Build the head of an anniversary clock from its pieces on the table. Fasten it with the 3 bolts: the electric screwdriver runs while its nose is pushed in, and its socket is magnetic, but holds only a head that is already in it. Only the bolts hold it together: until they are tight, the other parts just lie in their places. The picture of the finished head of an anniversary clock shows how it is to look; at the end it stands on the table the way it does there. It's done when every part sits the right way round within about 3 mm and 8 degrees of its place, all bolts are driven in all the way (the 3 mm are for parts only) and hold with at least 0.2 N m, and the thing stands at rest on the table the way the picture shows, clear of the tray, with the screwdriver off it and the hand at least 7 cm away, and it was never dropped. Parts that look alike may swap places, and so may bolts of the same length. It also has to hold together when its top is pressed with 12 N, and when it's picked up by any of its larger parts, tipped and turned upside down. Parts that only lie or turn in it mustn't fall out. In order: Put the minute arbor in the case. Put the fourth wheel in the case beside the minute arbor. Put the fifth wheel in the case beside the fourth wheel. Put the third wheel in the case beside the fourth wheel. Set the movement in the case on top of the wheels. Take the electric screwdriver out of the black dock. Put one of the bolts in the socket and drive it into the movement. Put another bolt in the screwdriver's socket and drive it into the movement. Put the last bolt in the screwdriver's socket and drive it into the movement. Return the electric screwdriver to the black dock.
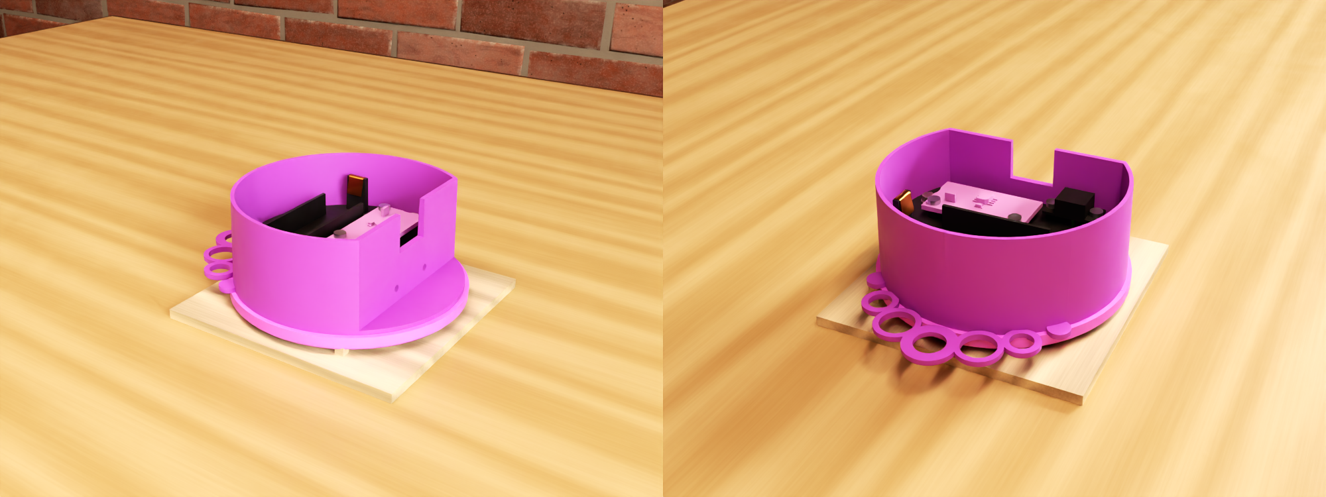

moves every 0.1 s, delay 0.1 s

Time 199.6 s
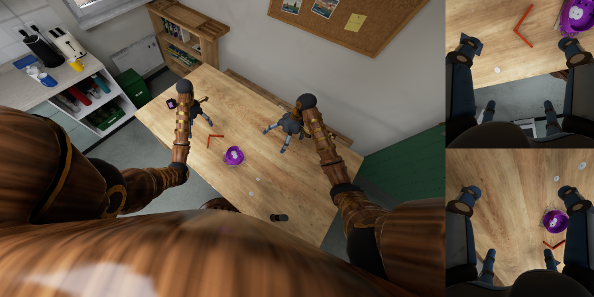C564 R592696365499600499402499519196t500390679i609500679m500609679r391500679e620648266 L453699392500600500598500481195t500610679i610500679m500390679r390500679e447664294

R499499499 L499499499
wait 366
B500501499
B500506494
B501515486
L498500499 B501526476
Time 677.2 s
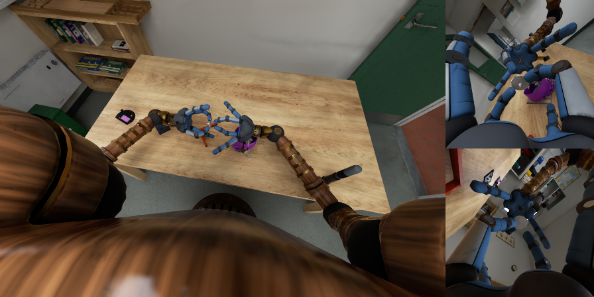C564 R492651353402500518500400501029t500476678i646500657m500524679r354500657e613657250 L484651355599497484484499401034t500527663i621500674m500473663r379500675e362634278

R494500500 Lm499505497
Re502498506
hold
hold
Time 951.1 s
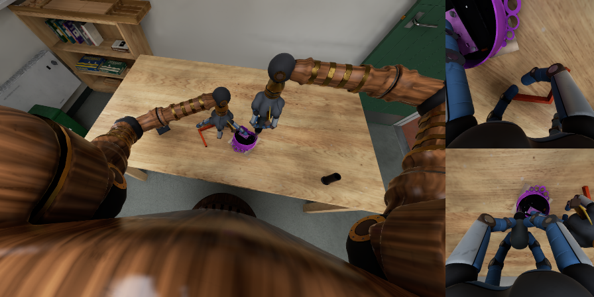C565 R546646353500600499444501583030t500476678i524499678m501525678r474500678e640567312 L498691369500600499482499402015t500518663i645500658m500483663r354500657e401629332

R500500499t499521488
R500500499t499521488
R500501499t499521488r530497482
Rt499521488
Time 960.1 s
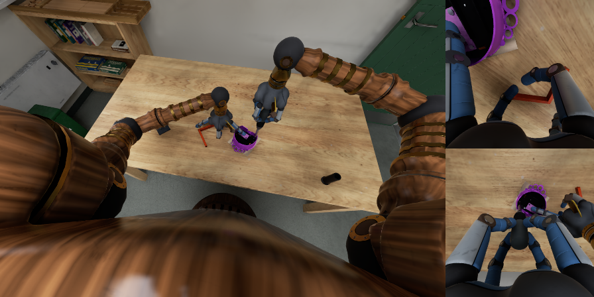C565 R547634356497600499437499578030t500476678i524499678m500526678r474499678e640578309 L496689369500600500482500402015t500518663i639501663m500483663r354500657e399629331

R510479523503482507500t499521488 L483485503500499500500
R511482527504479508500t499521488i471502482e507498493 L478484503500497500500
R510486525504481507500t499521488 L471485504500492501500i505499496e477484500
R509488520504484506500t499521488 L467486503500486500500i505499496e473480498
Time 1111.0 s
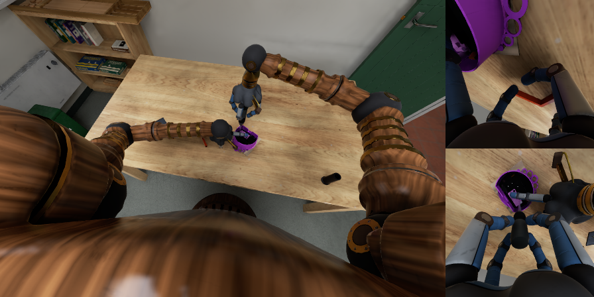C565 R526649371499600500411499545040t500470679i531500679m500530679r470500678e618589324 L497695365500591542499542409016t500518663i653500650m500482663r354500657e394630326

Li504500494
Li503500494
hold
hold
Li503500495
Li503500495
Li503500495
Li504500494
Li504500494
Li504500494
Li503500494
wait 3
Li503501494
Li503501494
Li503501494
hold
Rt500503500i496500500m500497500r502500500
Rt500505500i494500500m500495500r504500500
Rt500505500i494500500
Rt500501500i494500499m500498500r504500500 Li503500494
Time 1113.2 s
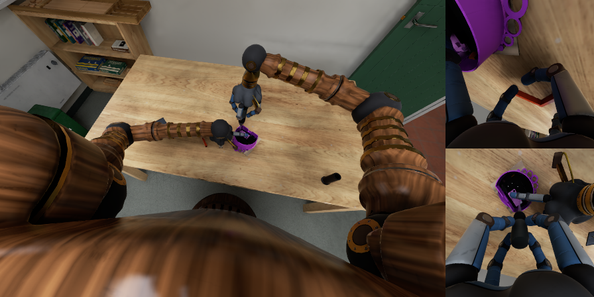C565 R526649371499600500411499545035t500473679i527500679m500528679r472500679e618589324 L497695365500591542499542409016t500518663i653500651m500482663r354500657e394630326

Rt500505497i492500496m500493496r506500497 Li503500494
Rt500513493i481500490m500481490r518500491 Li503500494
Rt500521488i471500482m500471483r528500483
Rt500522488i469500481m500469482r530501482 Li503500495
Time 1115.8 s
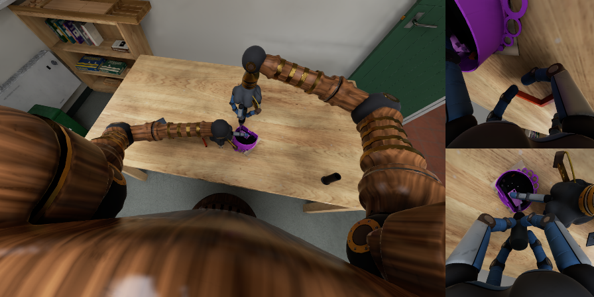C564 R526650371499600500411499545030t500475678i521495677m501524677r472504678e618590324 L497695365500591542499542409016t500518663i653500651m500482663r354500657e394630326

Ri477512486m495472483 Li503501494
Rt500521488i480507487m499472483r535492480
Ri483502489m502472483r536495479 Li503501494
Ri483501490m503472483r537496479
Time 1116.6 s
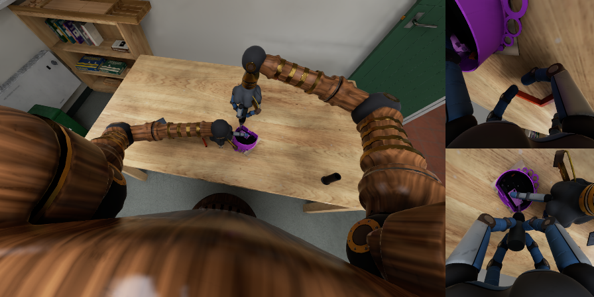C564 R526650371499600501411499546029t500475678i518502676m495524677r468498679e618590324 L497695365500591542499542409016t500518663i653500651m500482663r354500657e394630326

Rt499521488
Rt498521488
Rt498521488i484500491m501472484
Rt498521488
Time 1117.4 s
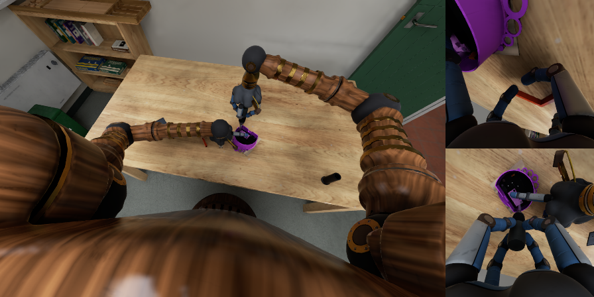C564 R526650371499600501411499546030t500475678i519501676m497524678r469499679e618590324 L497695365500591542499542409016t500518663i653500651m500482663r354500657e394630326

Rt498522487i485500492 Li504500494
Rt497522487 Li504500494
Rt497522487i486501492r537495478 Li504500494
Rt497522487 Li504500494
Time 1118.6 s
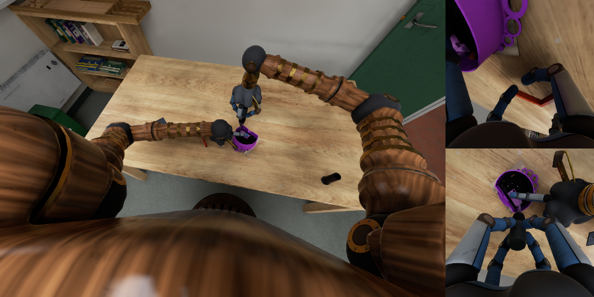C564 R526650371499600500411499546030t500475678i520500677m499524678r470501678e618590324 L497695365500591542499542409016t500518663i653500650m500482663r354500657e394630326

Rt497522487i488502494 Li503500495
Rt497522487 Li503501494
Rt497522487r537493477
Rt497522487i488502495m496474485
Rt497522487r537492477
Rt497522487i489502495 Li504500494
Rt497522487 Li504500494
Rt497522487m496475485 Li504500494
Rt497522487 Li504500494
Rt497522487 Li503500494
Rt498516491i493501497m497482490r527496485
Rt499505498i498500499m499494498r509498497
R501500499t500499500i501500500m500501500r499500500
R501499499t500499500i501500500m500501500
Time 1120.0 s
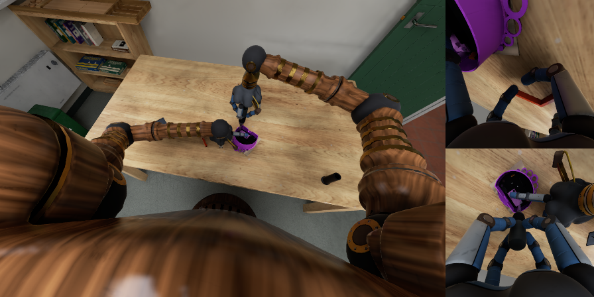C564 R526650371499600500411499546033t500473679i521499677m499525678r469501679e618590324 L497695365500591542499542409016t500518663i653500650m500482663r354500657e394630326

R500499498t500499500i502500500m500502500r499500500
Rt500498500i502500500m500502500r499500500 Li503500495
Ri502500500 Li503500495
Rt500499499r499500499 Li503500494
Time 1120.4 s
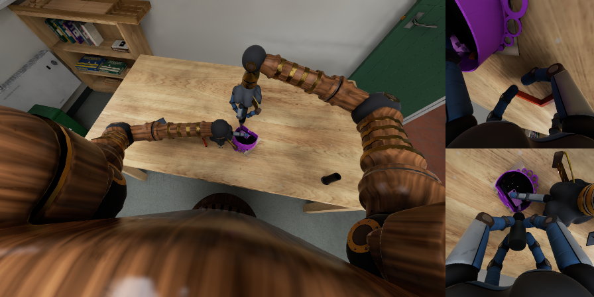C565 R526650371499600500411499545037t500471679i524499677m499528678r467501679e618590324 L497695365500591542499542409016t500518663i653500651m500482663r354500657e394630326

Ri504500501m500501500r500499500 Li504500494
Rt500499500i505500501m500502500r501499500 Li504500494
Ri505500501r503499500 Li504500494
Rm501502501r502500500 Li503500494
hold
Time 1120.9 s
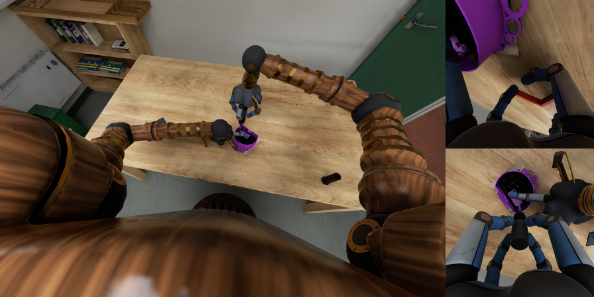C565 R526650371499600500411499545040t500470679i529499678m499529678r469500679e618590324 L497695365500591542499542409016t500518663i653500651m500482663r354500657e394630326

Ri501501500
hold
Rt500503500i498500500m500496500r503500500
Rt500504500i496500500m500495499r505500500
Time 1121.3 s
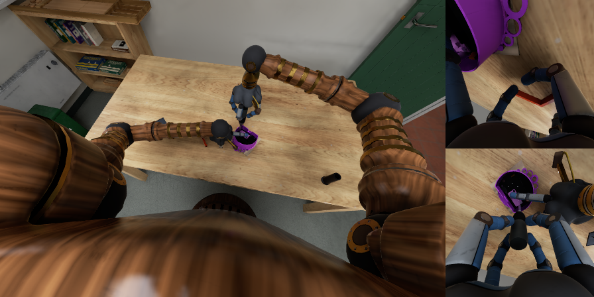C565 R526650371499600500411499545041t500470679i530500678m500530679r469500679e618590324 L497695365500591542499542409016t500518663i653500651m500482663r354500657e394630326

Rt500504500m500494499
Rt500499500i496500500m500496500r505500500
R500498499t500504498i494500498m500493497r507500497
Rt500513493i483500491m500482490r518500490 Li503501495
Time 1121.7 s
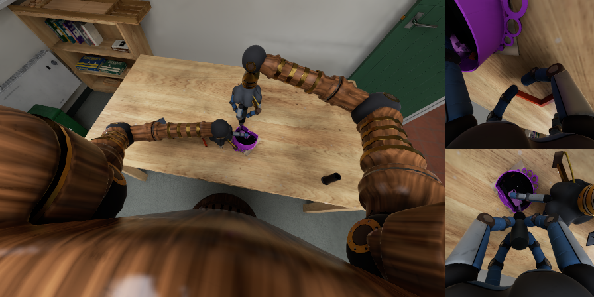C565 R526650371499600500411499545035t500473679i527500679m500527679r472500679e618590324 L497695365500591542499542409016t500518663i653500651m500482663r354500657e394630326

Rt500520489i474500484m499473483r528500483 Li503501495
Li503501495
Rt500519490i474500484m499473484 Li503500494
Rt500520489i473500483m499472483r528500483
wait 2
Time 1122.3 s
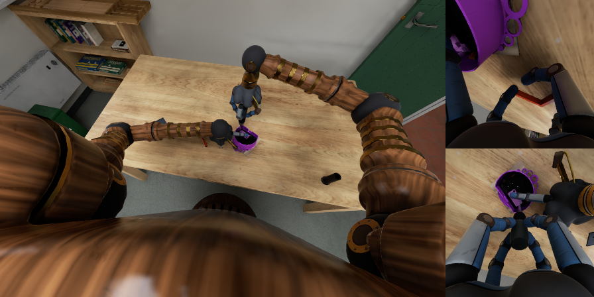C565 R526650371499600500411499545030t500475678i525500677m501524678r475500678e618590323 L497695364500591542499542409016t500518663i653500650m500482663r354500657e394630326

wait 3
Li504500494
Li504500494
Rr528499482 Li504500494
Li504500494
Li504500494
Rr528499483 Li503500494
hold
Rm498472483 Li503500495
Li503500495
Li503501495
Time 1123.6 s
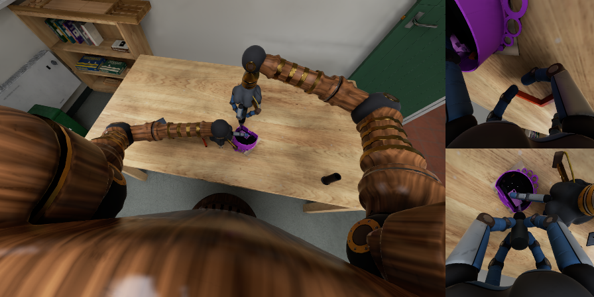C565 R526650371499600500411499545030t500475678i525500677m501524678r475500678e618590324 L497695364500591542499542409016t500518663i653500650m500482663r354500657e394630326

Li503501494
hold
hold
hold
Li504500494
Li504500494
Li504500494
Li503500494
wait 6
Li503500495
Li503500495
Li503500495
Li503500494
hold
hold
hold
hold
Li504500494
Li504500494
Li504500494
Rr528498483 Li504500494
Li503500494
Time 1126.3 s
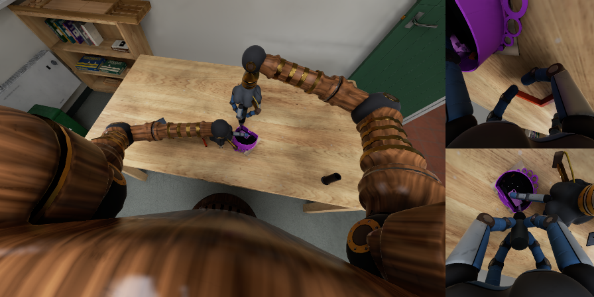C565 R526650371499600500411499545030t500475678i525500677m500524678r475500678e618590324 L497695364500591542499542409016t500518663i653500650m500482663r354500657e394630326

hold
hold
Li503500495
Li503500495
Li503500495
Li503501494
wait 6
Li504500494
Li504500494
Li504500494
Ri473499483 Li504500494
Rm498472482 Li503500494
hold
hold
Rm498472483r528499483 Li503500495
Li503500495
Li503500495
Li504500494
Li504500494
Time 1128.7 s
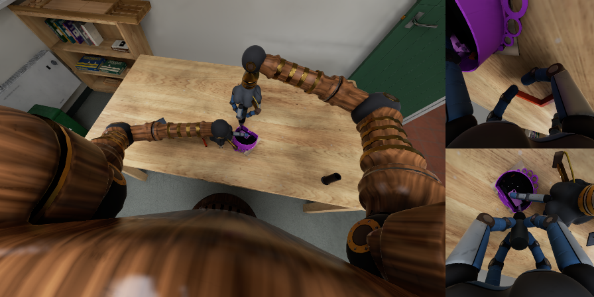C565 R526650371499600500411499545030t500475678i524500677m500524678r475500678e618590324 L497695364500591542499542409016t500518663i653500651m500482663r354500657e394630326

Li504500494
Li503500494
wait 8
Li503501495
Li503501495
Li503501494
L500500499
L500501499
hold
L500501499i503500495
Li503500495
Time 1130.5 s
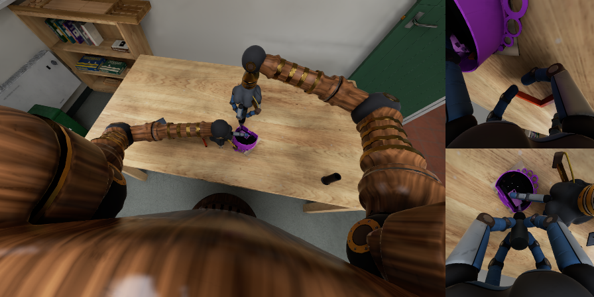C565 R526650371499600500411499545030t500475678i524500677m500524678r475500678e618590324 L497696365501591542500542409016t500518663i653500650m500482663r354500657e393631326

L500501499i503500495
R501497499 Li503500495
R501496499
R500495499 Li503501495
R500493498 Li503501495
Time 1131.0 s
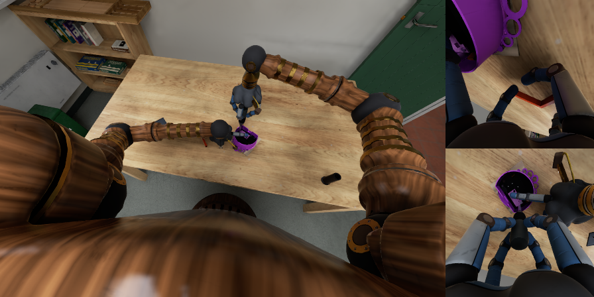C565 R526650371499600500411499545030t500475678i524500677m500524678r475500678e618590324 L497696365501591542500542409016t500518663i653500650m500482663r354500657e393631325

R500491498 Li502501496
R500490498i473498484 Li502501496
R500487499 Li502501496
R500483499 Li502501496
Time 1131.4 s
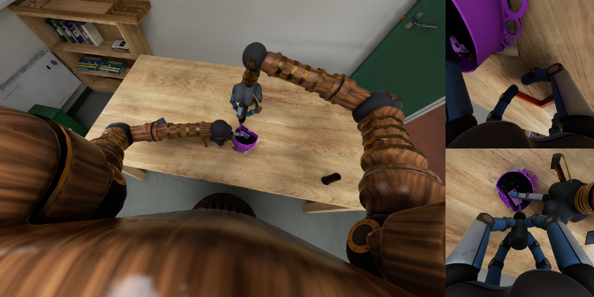C565 R526647371499600500411499545030t500474678i524499677m500524678r475500678e618588324 L497696365501591542500542409016t500518663i653500650m500482663r354500657e393631325

R500480499e500486504 Li502501496
R501478499e502474505 L500499499i502501496
R505476499500500501500e507473502 L499497499i502501496
R511476500500500502500 L498494499i502501496
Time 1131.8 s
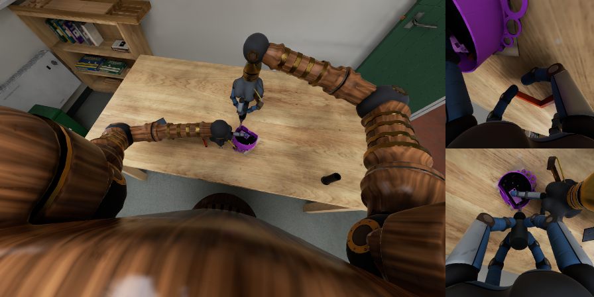C565 R526639371499600500411499545030t500474678i524499677m500524678r475500678e620580325 L497696365501591542500542409016t500518663i653500650m500482663r354500657e393631325

R519477500500500504500 L495491499i502501496
R528478500501500506500 L492487499i501500499
R536481500501500507500e533502474 L489483499i498499502
R540484500501500508500 L487479500i497499503
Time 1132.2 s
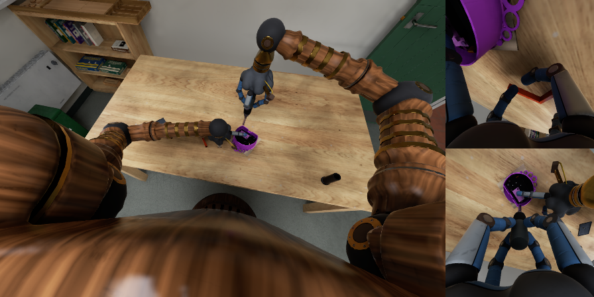C565 R533631371494600501411494545030t500474678i524499677m500524678r475500678e627579320 L495693364500591542499542409016t500518663i651501653m500482663r354500657e391629325

R538487501502500508500 L484475501
R533489501501501507500e526507474 L484473501500501501500
R524492500500500505500 L484474502499504503500i501500499e486482508
R515494501501500503500 L483477503499509504500
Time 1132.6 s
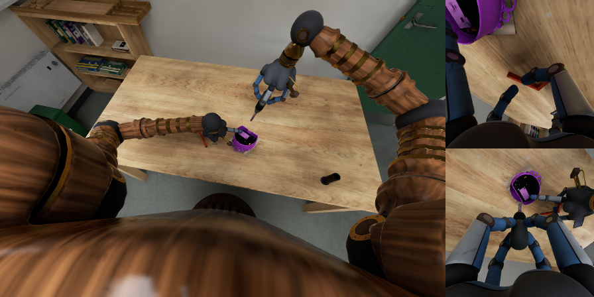C564 R550625372481598503413482546030t500474678i524499677m500524678r475500678e642581306 L487681365501591542497542409016t500518663i646500658m500482663r354500657e383622326

R508496500 L480481504498514507500
L477486504497519509500
L475490505496524510500
L473495506496527511500e476453508
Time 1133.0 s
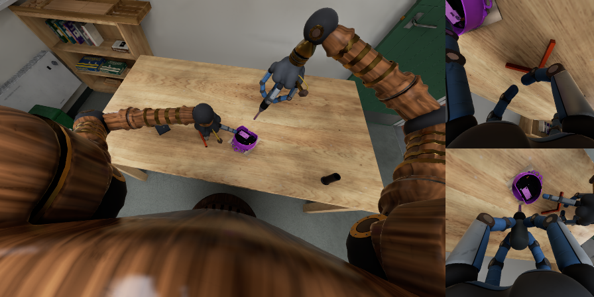C565 R553625373479598504413480545030t500474678i524499677m500524678r475500678e644582304 L478674367500592539471538412016t500518663i645500658m500482663r354500657e374607329

L471498506495528511500
L471498507495529511500
L472497507495530511500
L471497507495530510500e484452502
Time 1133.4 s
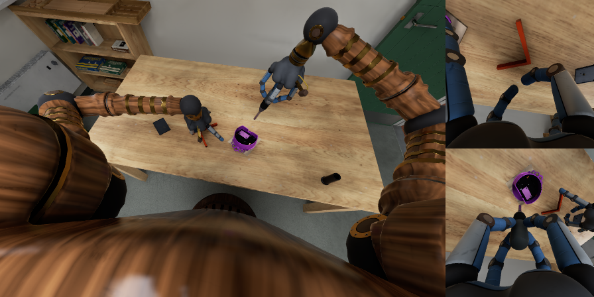C565 R553624372479598504413480546030t500474678i524499677m500524678r475500678e644582304 L466673370500594533431524432016t500518663i645500658m500482663r354500657e364586331

L471497507495530509500
L471497507496530509500
R500497499 L471497506496530508500e493456498
Re499499500 L472498505495530508500
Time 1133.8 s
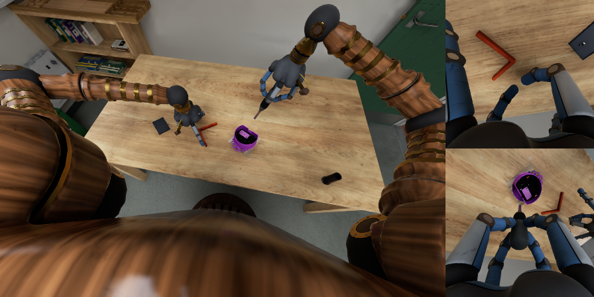C565 R553623372479598504413480546030t500474678i524499677m500524678r475500678e644581304 L454671373500596527405509470016t500518663i645500658m500482663r354500657e359565329

L472497506495530508500
L471497507496530507500
L471500506495531506500
L472497506495531506500
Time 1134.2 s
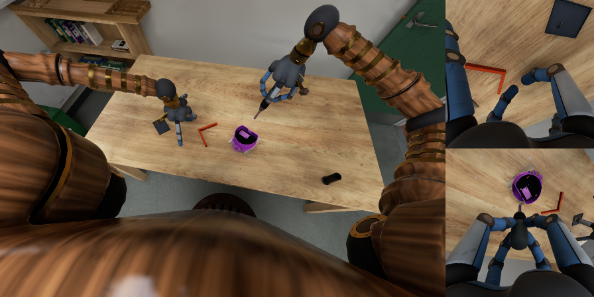C565 R553623372479598504413480546030t500474678i524499677m500524678r475500678e644581304 L441671376500598520401497515016t500518663i645500658m500482663r354500657e357548327

L472497506496531505500
L472497507496531505500e503475498
L472497507496531504500
L472497507496531504500
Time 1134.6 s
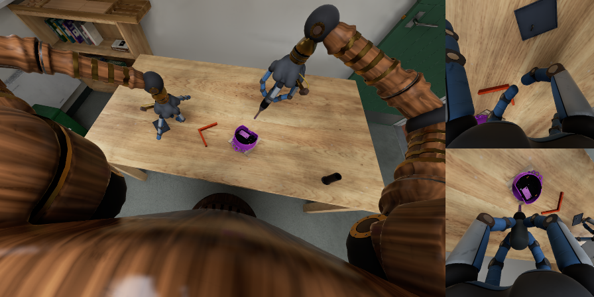C565 R553623372479598504413480546030t500474678i524499677m500524678r475500678e644581304 L430670379500599514416493554016t500518663i645500658m500482663r354500657e357539326

L472498506496531504500e501488499
L472497505495531503500
L472497506496531502500e492506492
L473498506496530502500e487517488
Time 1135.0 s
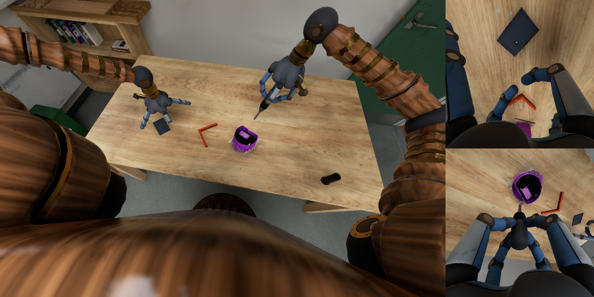C565 R553624372479598504413480546030t500474678i524499677m500524678r475500678e644582304 L416671382500600506456495590016t500518663i645500658m500482663r354500657e355535322

L476498505496527502500
L480498504497522501500
L486498503498516500500
L492499501499511500500
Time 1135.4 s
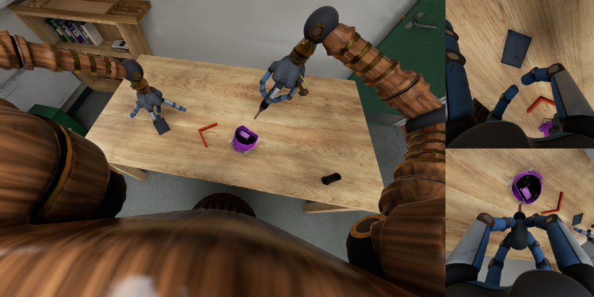C565 R553624372479598504413480546030t500474678i524499677m500524678r475500678e645581304 L407670384500600500492500600016t500518663i645500658m500482663r354500657e352538318

L496499500500506501500
hold
hold
hold
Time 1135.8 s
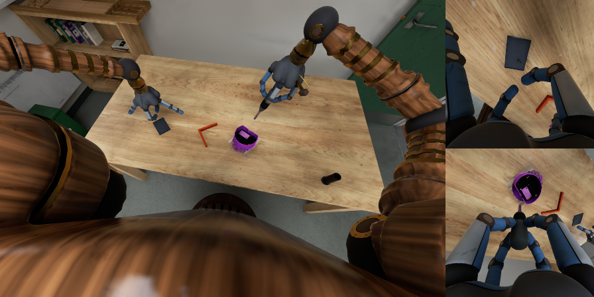C565 R553624372479598504413480546030t500474678i524499677m500524678r475500678e644581304 L405670385500600499500501600016t500518663i645500658m500482663r354500657e352539318

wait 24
Rm499473484
hold
hold
hold
hold
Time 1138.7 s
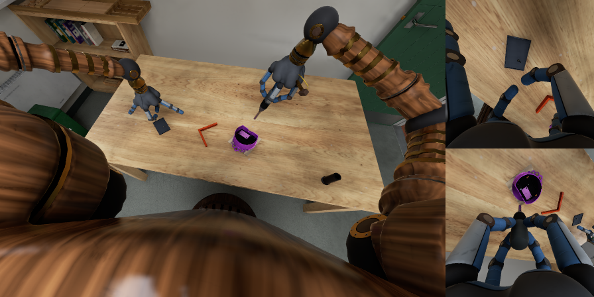C565 R553624372479598504413480546030t500474678i524499677m500524678r475500678e644581304 L405670385500600500500500600016t500518663i645500658m500482663r354500657e352539318

hold
Rm498473484
hold
hold
hold
hold
Ri473499484
hold
hold
hold
hold
hold
hold
hold
hold
hold
hold
hold
hold
hold
hold
hold
hold
hold
hold
hold
Rr528498483
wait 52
Rr529499482
hold
hold
hold
hold
hold
hold
hold
hold
hold
hold
hold
hold
hold
hold
hold
hold
hold
hold
Lt500499500i501500499m500501500
L501508499t500498499m500502499e503506507
L501520498t500496497i499500501m500506496r503500502
L501531498500499500500t500494496i495500504m500509494r507500506
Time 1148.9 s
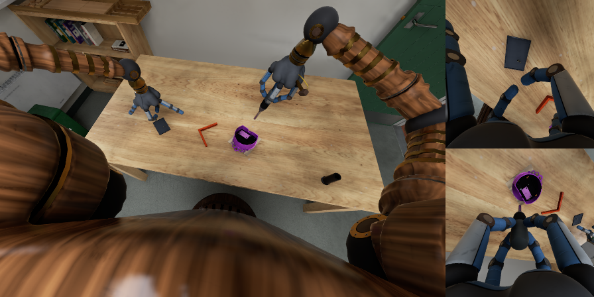C565 R553624372479598504413480546030t500474678i524499677m500524678r475500678e644581304 L405672385500600500500500600014t500517663i644500659m500483663r354500657e352539319

L501538499i491500507r508500506e505529512
L502537499t500503503i496500503m500496504r500500501
L502530499t500504504i507500494m500494505r494500495e499537502
L501518498501499500500e495532496
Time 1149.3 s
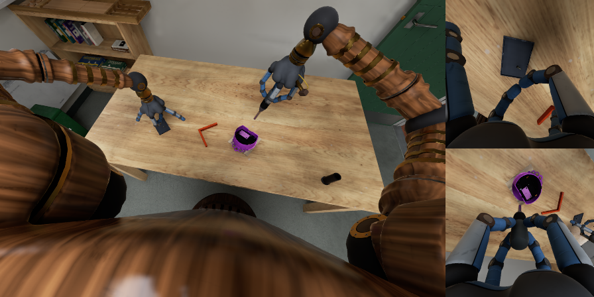C565 R553624372479598504413480546030t500474678i524499677m500524678r475500678e644581304 L405688385500600499499501600006t500514661i638500664m500488660r360500662e353554322

L500507498
L500499499
hold
hold
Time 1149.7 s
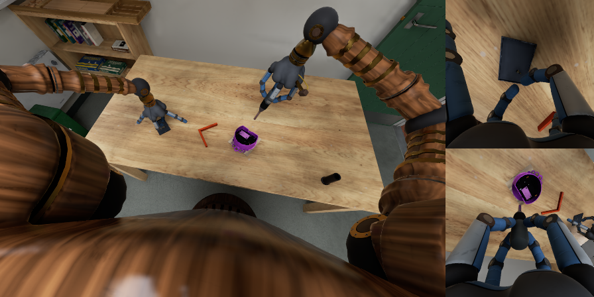C565 R553624372479598504413480545030t500474678i524499677m500524678r475500678e645581304 L406692385500600499498501600011t500515663i646500658m500485663r354500658e352558321

hold
hold
hold
Rt501521488
Rt501521488
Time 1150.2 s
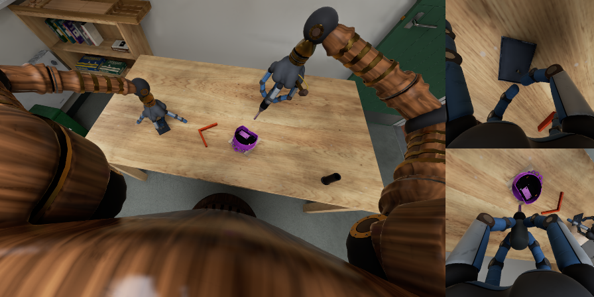C565 R553624372479598504413480546030t500475678i524499677m500524678r475500678e644581304 L405692385500600500498500600011t500515663i646500658m500485663r354500658e352558321

Rt501520488
Rt501520488
Rt501520488
hold
hold
hold
Ri473499483
hold
hold
hold
hold
hold
hold
hold
hold
hold
hold
Rt501520489
Rt501520489
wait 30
L501501499
L501504499500501500500
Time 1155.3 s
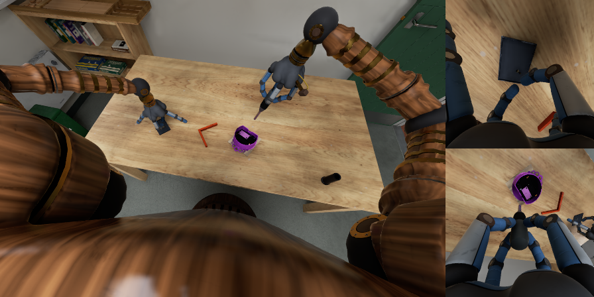C565 R553624372479598504413480546030t500475678i524499677m500524678r475500678e644581304 L405692385500600500498500600011t500515663i646500658m500485663r354500658e352558321

L501508499500502500500
L500512499500503500500
L500514499500504501500
L501515498500504501500
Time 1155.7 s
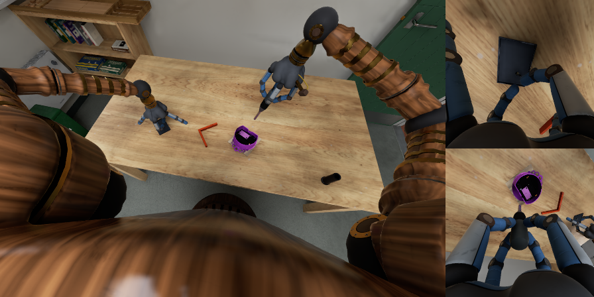C565 R553624372479598504413480546030t500475678i524499677m500524678r475500678e644581304 L405697385500600499502501600011t500515663i646500658m500485663r354500658e353562322

L501513499
L500510499501501500500
L501507499501501500500
L500504499
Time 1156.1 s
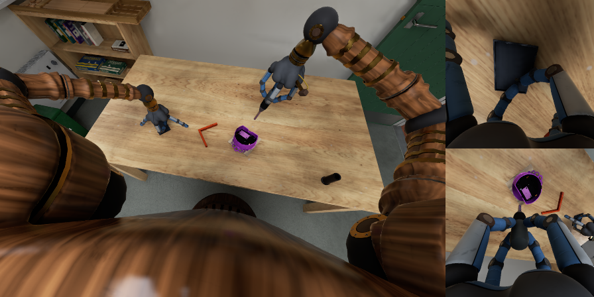C565 R553624372479598504413480546030t500475678i524499677m500524678r475500678e644581304 L405703385500600499505501600011t500515663i646500658m500485663r354500658e354566323

L500502499
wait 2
Lt500501500
hold
Lt500502501
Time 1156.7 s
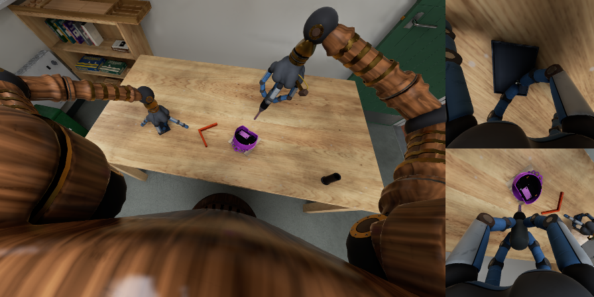C565 R553624372479598504413480546030t500475678i524499677m500524678r475500678e644581304 L405704385500600500506500600011t500515662i646500658m500485662r354500658e353567323

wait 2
L501500499t500502502
Lt500500502m500502501
Lt500496501m500504500
Lm500505500
Lt500495500m500505500
Lt500496500m500504500
